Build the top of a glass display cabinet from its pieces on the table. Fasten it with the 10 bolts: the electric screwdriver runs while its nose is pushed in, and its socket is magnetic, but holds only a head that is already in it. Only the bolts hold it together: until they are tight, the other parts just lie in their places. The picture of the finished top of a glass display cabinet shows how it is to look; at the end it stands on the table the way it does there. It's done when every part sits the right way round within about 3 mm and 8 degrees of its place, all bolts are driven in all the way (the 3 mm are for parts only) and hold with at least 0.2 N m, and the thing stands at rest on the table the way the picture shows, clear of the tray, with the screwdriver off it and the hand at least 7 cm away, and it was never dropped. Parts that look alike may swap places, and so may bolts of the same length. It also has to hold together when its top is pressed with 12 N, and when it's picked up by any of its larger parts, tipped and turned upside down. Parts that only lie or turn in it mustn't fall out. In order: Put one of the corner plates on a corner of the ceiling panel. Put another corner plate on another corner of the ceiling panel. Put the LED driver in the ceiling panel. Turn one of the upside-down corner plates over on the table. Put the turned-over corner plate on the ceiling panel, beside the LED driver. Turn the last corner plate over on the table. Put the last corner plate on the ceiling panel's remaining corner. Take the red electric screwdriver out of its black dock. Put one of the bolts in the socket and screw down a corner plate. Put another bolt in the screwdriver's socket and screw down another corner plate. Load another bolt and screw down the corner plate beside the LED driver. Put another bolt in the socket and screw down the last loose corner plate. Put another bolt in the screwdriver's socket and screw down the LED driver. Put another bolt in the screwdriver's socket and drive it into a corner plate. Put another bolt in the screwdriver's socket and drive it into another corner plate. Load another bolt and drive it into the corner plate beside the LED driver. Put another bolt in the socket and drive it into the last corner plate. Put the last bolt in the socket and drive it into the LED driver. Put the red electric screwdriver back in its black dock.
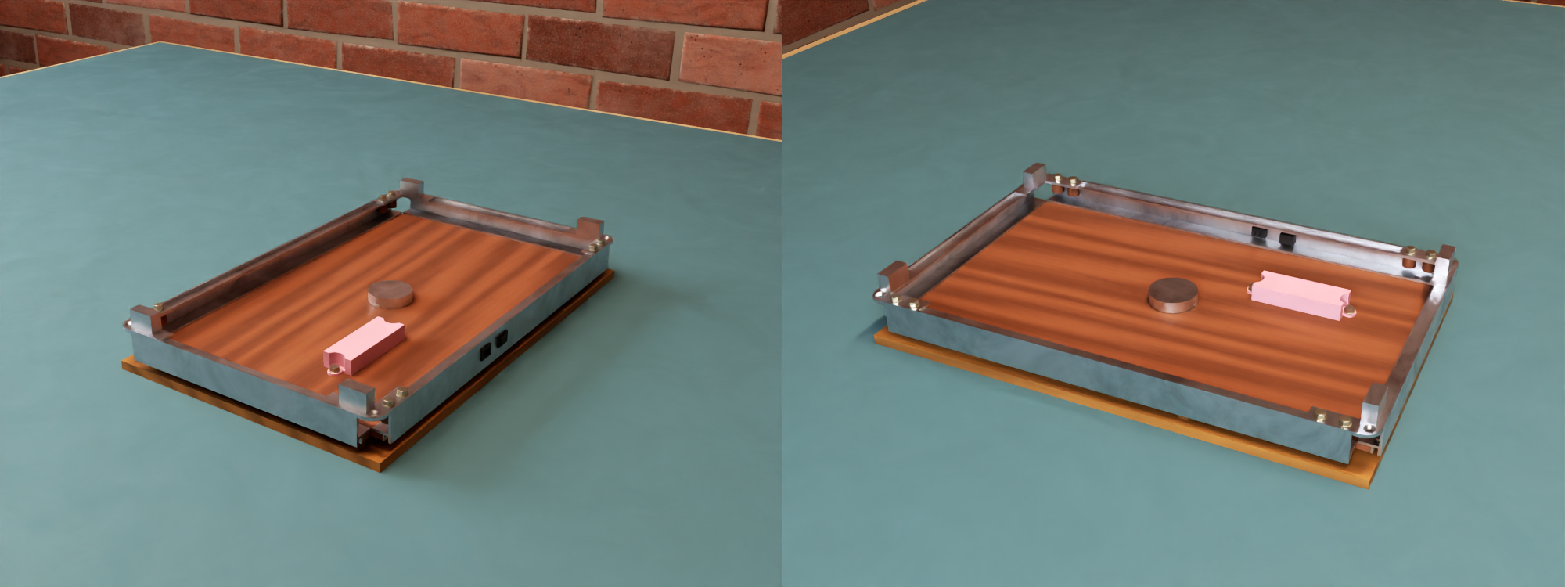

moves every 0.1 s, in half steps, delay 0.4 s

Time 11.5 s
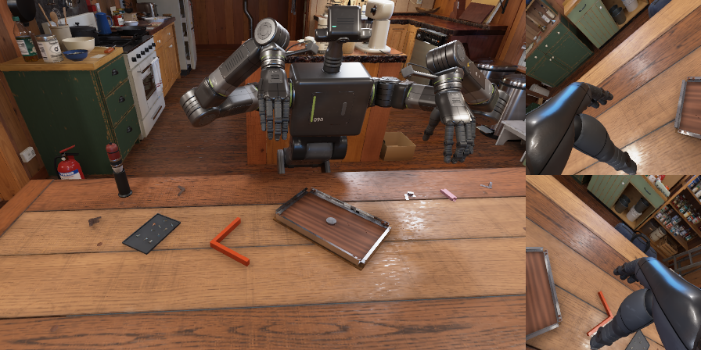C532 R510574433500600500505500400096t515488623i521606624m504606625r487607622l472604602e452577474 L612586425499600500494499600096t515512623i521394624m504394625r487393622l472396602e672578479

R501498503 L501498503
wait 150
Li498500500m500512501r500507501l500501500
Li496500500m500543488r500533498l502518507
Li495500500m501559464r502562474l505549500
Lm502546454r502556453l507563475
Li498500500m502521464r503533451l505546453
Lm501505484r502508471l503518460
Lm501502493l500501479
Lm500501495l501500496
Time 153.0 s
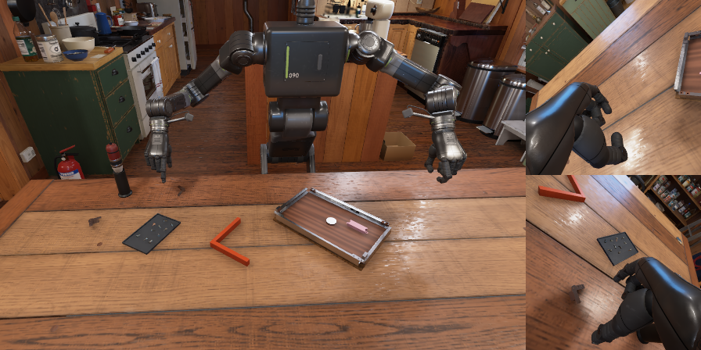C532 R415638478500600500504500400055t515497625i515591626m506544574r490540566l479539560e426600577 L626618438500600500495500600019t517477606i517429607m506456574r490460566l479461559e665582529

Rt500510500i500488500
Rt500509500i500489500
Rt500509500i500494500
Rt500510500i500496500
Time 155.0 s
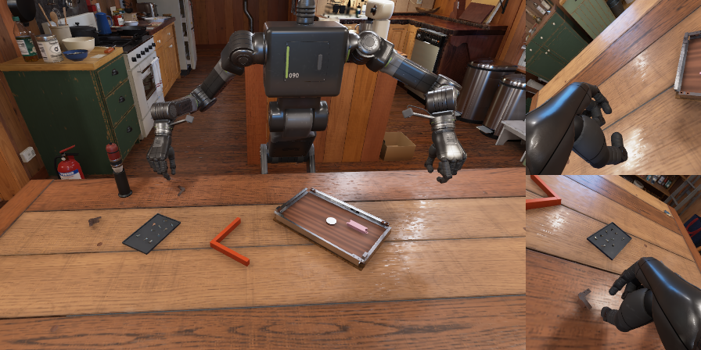C532 R418642479517598494474499403011t515528624i515565626m506544574r490540566l479539559e434606579 L626618438500600500495500600019t517477606i517429607m506456574r490460566l479461559e665582529

R509510504493528486500
R509510504494524488500
R507508503496518489500
R504504500496512494500
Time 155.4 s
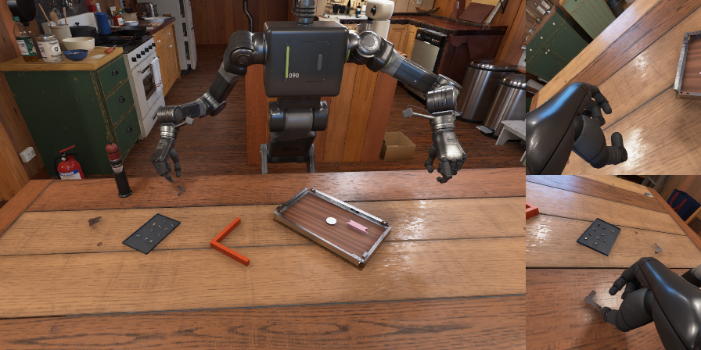C532 R421645480528594482450499414011t515528625i515565626m506544574r490540566l479539559e446613581 L626618438500600500495500600019t517477606i517429607m506456574r490460566l479461559e665582529

hold
hold
hold
hold
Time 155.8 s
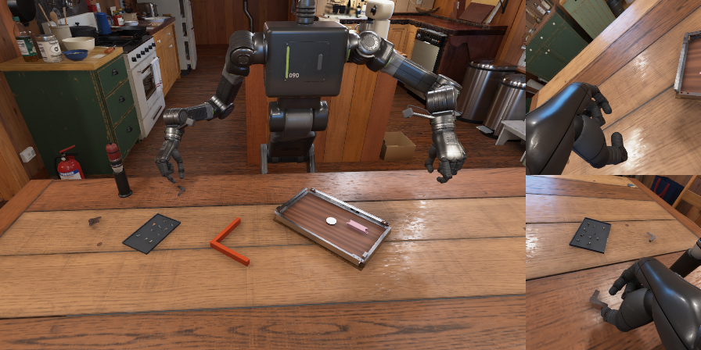C532 R423646481532592476439500421011t515528625i515565626m506544574r490540566l479539559e452615582 L626618438500600500495500600019t517477606i517429607m506456574r490460566l479461559e665582529

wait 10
R502502496
R509514491
R517526484
R516536485
R509536491
R504524495
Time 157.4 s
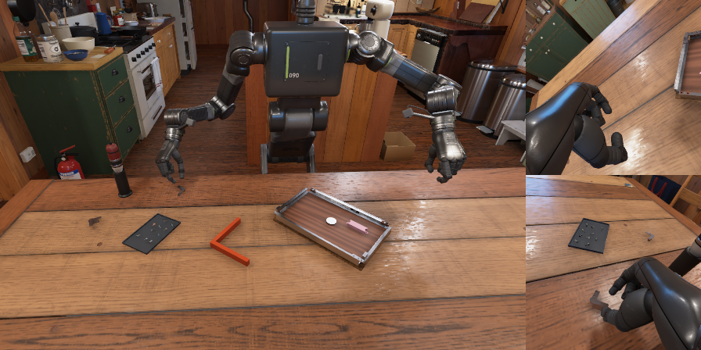C532 R423646481532591475438500421011t515528625i515565626m506544574r490540566l479539559e454616582 L626618438500600500495500600019t517477606i517429607m506456574r490460566l479461559e665582529

hold
hold
hold
hold
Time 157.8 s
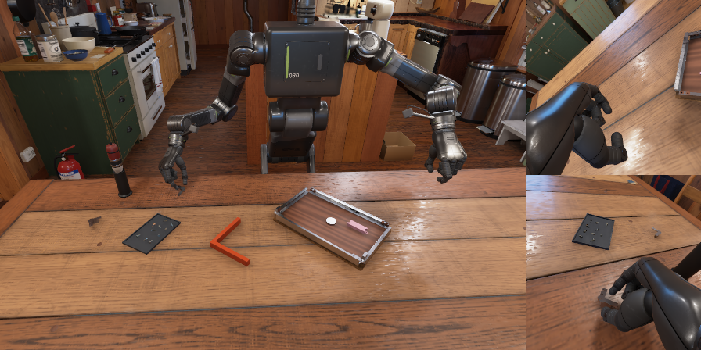C532 R425652478532591475438500421011t515528625i515565626m506544574r490540566l479539559e457618580 L626618438500600500495500600019t517477606i517429607m506456574r490460566l479461559e665582529

R498502499
R498504499
R498506499
R501508498
R501508498
R499508497
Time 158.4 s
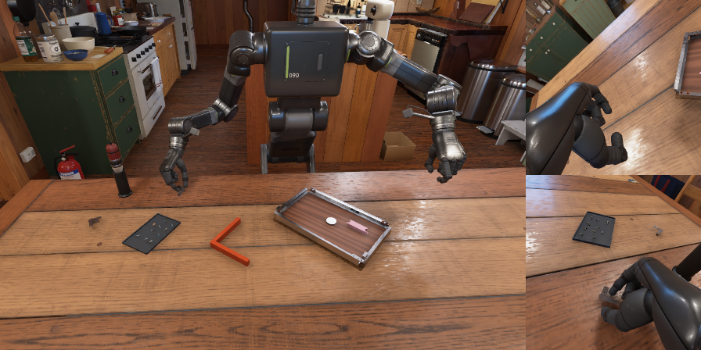C532 R425654478532591475438500421011t515528625i515565626m506544574r490540566l479539559e457618580 L626618438500600500495500600019t517477606i517429607m506456574r490460566l479461559e665582529

R499500497
hold
hold
hold
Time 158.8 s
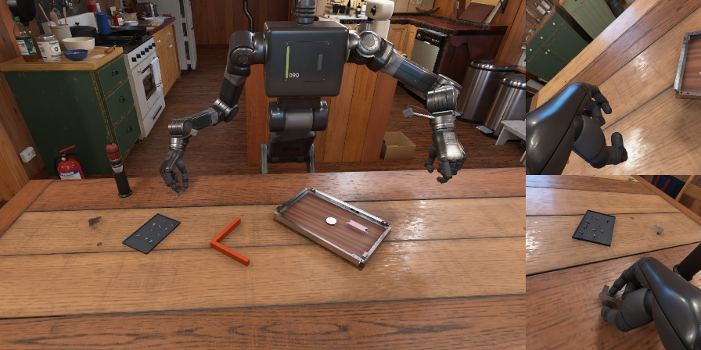C532 R425655478532591475438500421011t515528624i515565626m506544574r490540566l479539559e457618580 L626618438500600500495500600019t517477606i517429607m506456574r490460566l479461559e665582529

R500500500
hold
Rt500503500i500497500
Ri500497499
R498500499t500507498i501493498m500500498r500500498l500500499
Rt501511497i502490497m500500497r500500497l500500497
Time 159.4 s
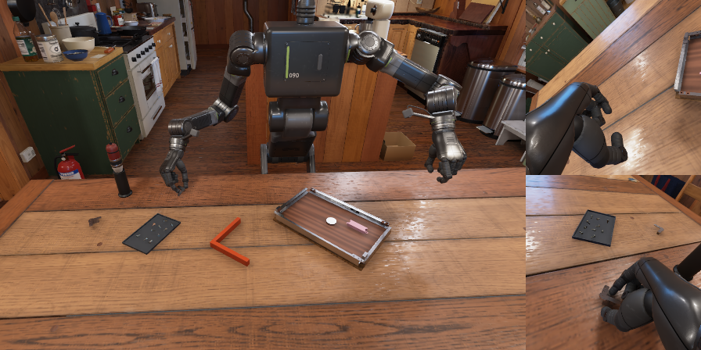C532 R425655478532591475438500421011t515528624i515565626m506544574r490540566l479539559e457618580 L626618438500600500495500600019t517477606i517429607m506456574r490460566l479461559e665582529

Rm500500497l501500497
Rm500500497r500500497
R499498497t500504499m500500497r500500497l501501497
Ri500496499m500500497
Rt500505499m500500497r500500497
